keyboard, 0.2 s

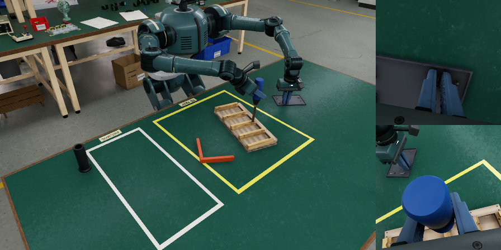R 296 599 1016, 73 64 25, 32 0 -95, 35. L 487 760 1209, 0 100 0, -100 0 -1, 8. Base. Camera 1535, -1 60 80, 100 1 0

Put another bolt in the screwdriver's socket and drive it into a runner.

R> f2 x34 L> x8
